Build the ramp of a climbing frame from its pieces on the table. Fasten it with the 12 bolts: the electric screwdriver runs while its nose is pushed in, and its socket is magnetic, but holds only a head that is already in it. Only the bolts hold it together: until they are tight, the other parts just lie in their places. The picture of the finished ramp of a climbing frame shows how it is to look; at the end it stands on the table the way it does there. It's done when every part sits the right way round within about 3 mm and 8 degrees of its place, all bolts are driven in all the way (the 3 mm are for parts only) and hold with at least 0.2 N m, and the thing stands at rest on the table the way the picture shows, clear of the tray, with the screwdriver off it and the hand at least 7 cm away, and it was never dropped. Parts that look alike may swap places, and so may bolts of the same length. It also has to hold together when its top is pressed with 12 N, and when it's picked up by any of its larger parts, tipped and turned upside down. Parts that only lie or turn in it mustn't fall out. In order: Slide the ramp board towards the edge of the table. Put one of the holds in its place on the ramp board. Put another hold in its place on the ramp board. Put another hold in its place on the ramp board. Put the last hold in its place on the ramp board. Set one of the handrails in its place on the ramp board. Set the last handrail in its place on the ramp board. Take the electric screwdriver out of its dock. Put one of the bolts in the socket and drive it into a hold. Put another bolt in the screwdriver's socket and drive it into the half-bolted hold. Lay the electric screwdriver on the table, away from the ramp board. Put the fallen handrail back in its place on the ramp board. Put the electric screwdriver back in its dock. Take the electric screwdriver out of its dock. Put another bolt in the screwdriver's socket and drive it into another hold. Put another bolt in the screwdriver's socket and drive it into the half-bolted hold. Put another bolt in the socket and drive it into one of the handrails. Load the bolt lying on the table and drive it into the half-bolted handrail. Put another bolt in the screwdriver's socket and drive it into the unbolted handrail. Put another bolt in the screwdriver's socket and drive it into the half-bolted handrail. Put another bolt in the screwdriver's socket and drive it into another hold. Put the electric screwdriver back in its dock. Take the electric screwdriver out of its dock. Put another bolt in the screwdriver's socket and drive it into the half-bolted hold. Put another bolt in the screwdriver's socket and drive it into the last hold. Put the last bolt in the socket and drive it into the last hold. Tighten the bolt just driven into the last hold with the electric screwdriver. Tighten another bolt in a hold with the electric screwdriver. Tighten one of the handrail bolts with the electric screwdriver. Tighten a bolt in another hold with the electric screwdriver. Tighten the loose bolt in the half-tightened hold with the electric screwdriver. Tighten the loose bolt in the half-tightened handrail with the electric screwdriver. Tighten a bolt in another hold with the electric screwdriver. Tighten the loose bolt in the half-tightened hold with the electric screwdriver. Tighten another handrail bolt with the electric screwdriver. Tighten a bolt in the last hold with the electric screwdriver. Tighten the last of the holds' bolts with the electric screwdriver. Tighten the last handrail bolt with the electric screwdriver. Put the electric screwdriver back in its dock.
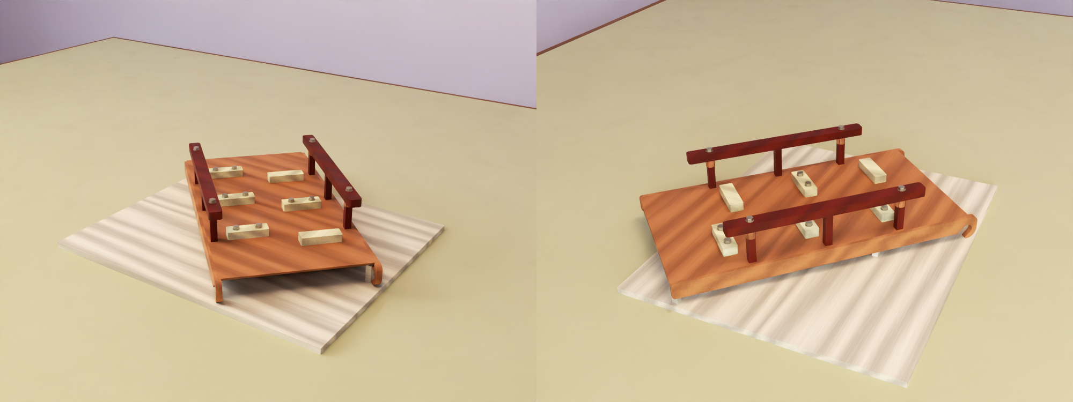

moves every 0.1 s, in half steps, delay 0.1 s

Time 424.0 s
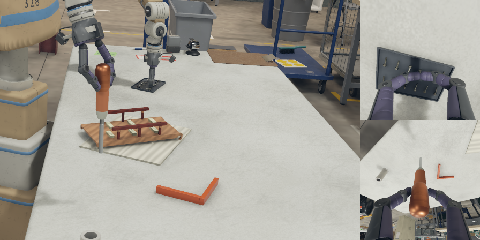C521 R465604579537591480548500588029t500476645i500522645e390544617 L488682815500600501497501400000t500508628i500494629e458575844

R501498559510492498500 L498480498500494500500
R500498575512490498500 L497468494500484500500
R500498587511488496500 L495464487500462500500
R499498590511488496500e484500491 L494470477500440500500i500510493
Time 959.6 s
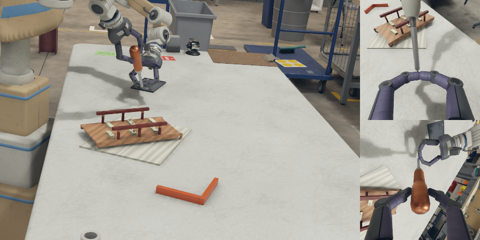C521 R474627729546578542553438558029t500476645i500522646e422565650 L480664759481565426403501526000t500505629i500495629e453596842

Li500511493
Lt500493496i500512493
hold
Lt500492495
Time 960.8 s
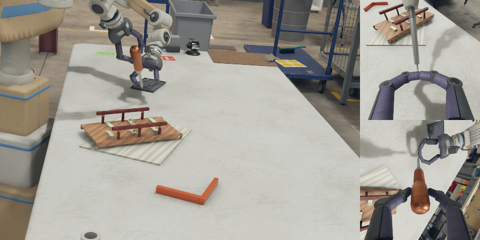C521 R475627729546578542553438558029t500476645i500522646e422565650 L480667761481565426403501526000t500504629i500495630e453597842

hold
hold
hold
hold
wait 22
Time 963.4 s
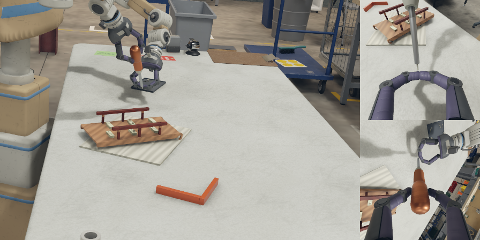C521 R475627729546578542553438558029t500476645i500522646e422565650 L480667761481565426403501526000t500504629i500495630e453597842

hold
hold
hold
hold
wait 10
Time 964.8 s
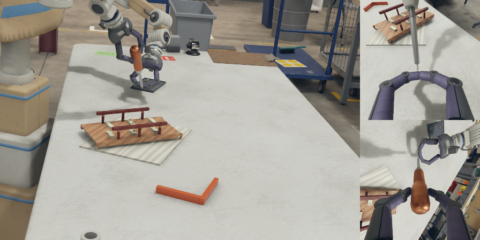C521 R475627729546578542553438558029t500476645i500522646e422565650 L480667761481565426403501526000t500504629i500495630e453597842

hold
hold
hold
hold
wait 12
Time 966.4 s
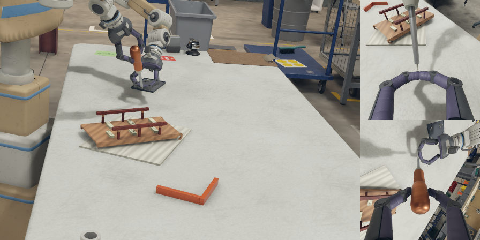C521 R475627729546578542553438558029t500476645i500522646e422565650 L480667761481565426403501526000t500504629i500495630e453597842

L498496500t500495496i500509494
L498494502t500503499i500499498
R497494496 L500490508t500510502i500492501
R497490493 L501482514t500511502i500490501
R493478483 L502476520t500507501
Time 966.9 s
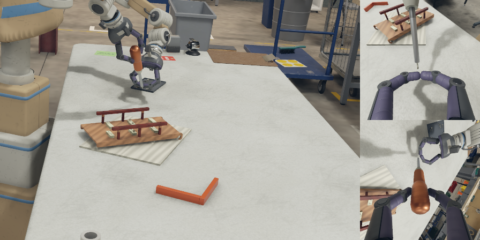C521 R475627729546578542553438558029t500476645i500522646e422565650 L481666762481565426403501526002t500511630i500492629e453596843

R490464471498500498500 L503474524
R493456454489496498500 L502480522
R497456440483492495500 L499488516
R499464433477488494500 L500494531
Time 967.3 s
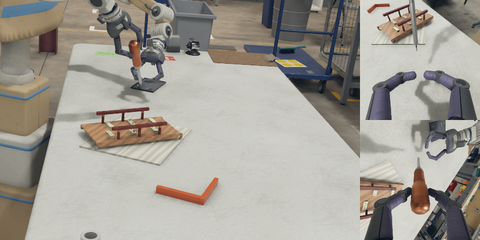C521 R474620722546580539551440562029t500476645i500522646e420561646 L482662767481565426403501526013t500515630i500485630e452594846

R501468431470486493500 L505492556t500503500i500497500
R503472432469484496500e489450496 L507490580501504496500t500514500i500485500
R504474434469482496500 L507490590502508491500t500519505i500474513
R504474434469482496500 L506490584508518480500t500525514i500467516
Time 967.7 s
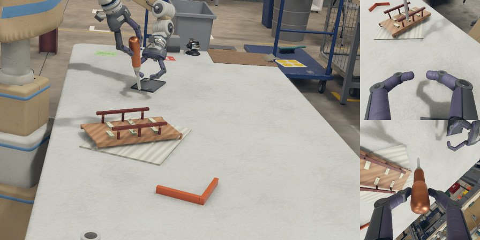C521 R474615710546584529543450576029t500476645i500522646e417552643 L483661777481565427404502526022t500520630i500481630e451591851

R504478434467482498500 L507488568516530464500t500533515i500462513
R506482434467482500500 L504490552520542455500t500528509
R506486436469480500500 L500490545524550453500t500518502
R507488438472480501500e493468505 L500490541526554452500t500509500e509458504
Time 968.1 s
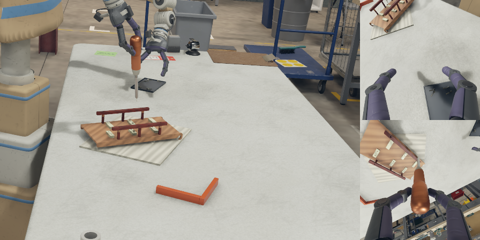C521 R476612696544588515531469590029t500476645i500522646e415545642 L485660792483575436413519545101t500557646i500439647e450584857

R504490436472480503500e491462508 L500488541526556454500
R503492442474482503500 L500488541527558460500
R501500451476484504500 L500490543528560464500
R500510465484490503500 L504492540528562466500
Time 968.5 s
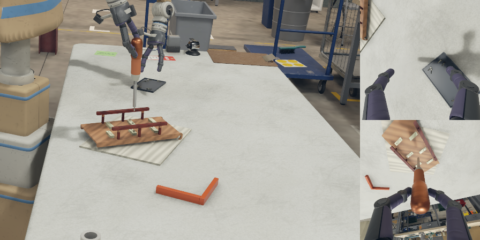C521 R477611683541591504518488598029t500476645i500522646e413539642 L486659802488589457446531578114t500566646i500435647e451576859

R496520480490494502500 L504494540531566470500
R497528493 L501492538532566474500
R496528499 L499492537530564478500e518470478
R496526501 L500492535530560484500
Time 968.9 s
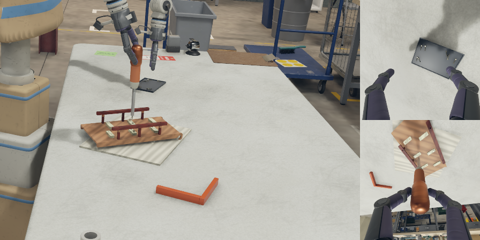C521 R478616678539592499513496599029t500476645i500522646e413540642 L488658812495598482499518598114t500566646i500435647e453572858

R496520501 L501492528526550489500e519474474
R496516499 L500496520519534492500
L498494509511520496500
L496494503
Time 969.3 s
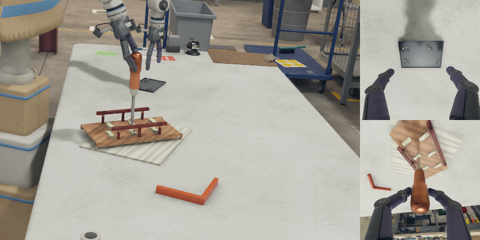C521 R478621678539592499513496599029t500476645i500522646e414543642 L489657818500600499531501595114t500566646i500435647e455567855

hold
hold
hold
hold
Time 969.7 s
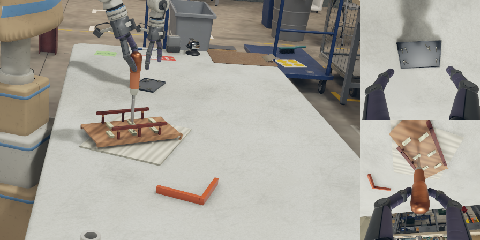C521 R477620678539592499513496599029t500476645i500522646e414543642 L488657818500600500533500594114t500566646i500435647e456566854

hold
hold
hold
hold
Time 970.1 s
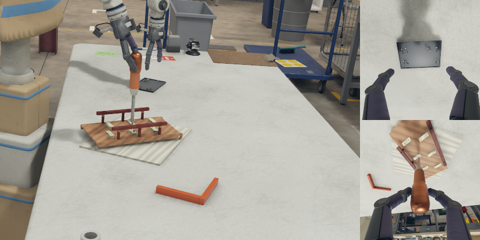C521 R478620678539592499513496599029t500476645i500522646e414543642 L488657818500600500533500595114t500566646i500435647e456566854

hold
hold
hold
hold
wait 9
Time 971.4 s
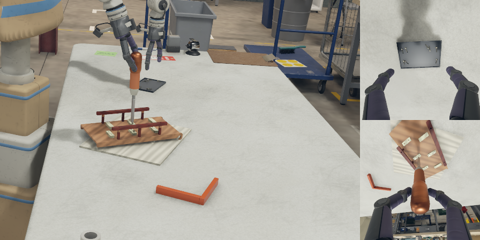C521 R478620678539592499513496599029t500476645i500522646e414543642 L488657818500600500533500595114t500566646i500435647e456566854

hold
hold
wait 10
R496498499
R496500501
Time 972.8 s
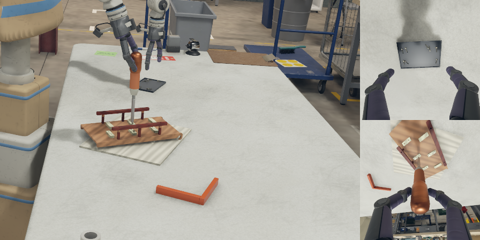C521 R478620678539592499513496599029t500476645i500522646e414543642 L488657818500600500533500595114t500566646i500435647e456566854

R496500501
R496500501
R496500499
R496502499
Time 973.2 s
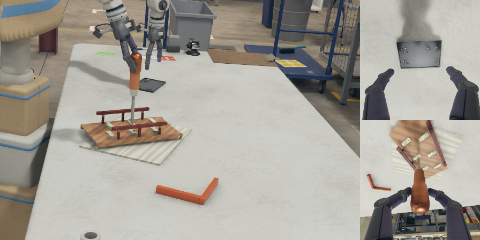C521 R477621679539592499513496599029t500476645i500522646e415543642 L488657818500600500533500595114t500566646i500435647e456566854

R496502499
hold
R498500500
hold
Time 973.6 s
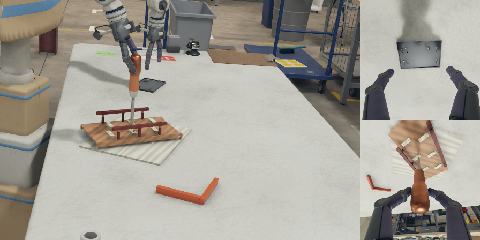C521 R477622679539592499513496599029t500476645i500522646e415544642 L488657818500600500533500595114t500566646i500435647e456566854

R496498499
R496498499
R496500499
hold
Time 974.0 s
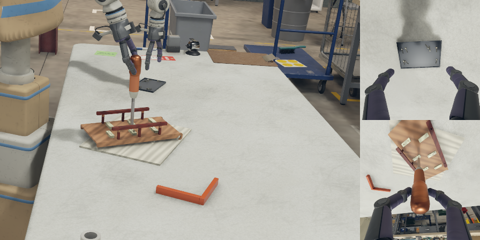C521 R477623679539592499513496599029t500476645i500522646e415544642 L488657818500600500533500595114t500566646i500435647e456566854

R498498498
hold
hold
hold
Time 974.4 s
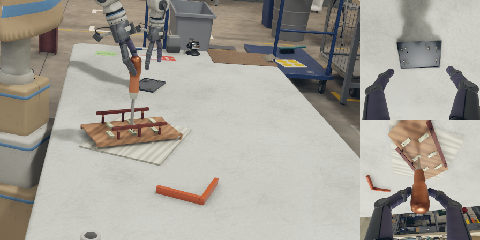C521 R477624679539592499513496599029t500476645i500522646e415545642 L488657818500600500533500595114t500566646i500435647e456566854

hold
hold
hold
hold
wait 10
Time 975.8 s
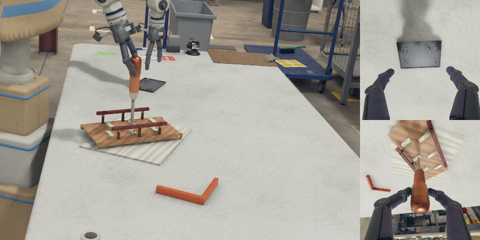C521 R477624679539592499513496599029t500476645i500522646e415545642 L488657818500600500533500595114t500566646i500435647e456566854

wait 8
Rt500523491
hold
hold
hold
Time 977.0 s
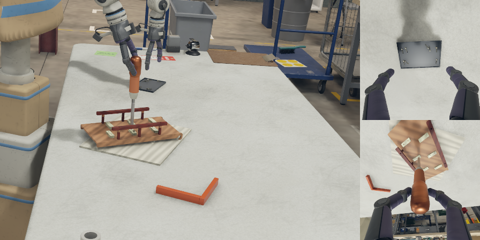C521 R477624679539592499513496599029t500476645i500522646e415545642 L488657818500600500533500595114t500566646i500435647e456566854

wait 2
R496496499
R496498499
R496502499
R496504499
R496504499
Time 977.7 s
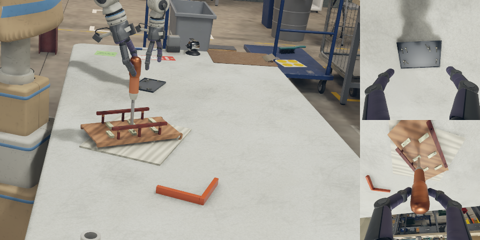C521 R477624679539592499513496599029t500476645i500522646e415545642 L488657818500600500533500595114t500566646i500435647e456566854

R496502501
R496502501
hold
R496502499
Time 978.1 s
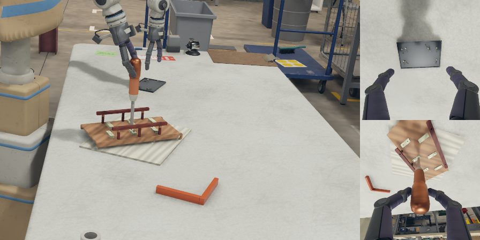C521 R477625679539592499513496599029t500476645i500522646e415546642 L488657818500600500533500595114t500566646i500435647e456566854

R497502496
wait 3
R496500499
hold
R496496499
R496494499
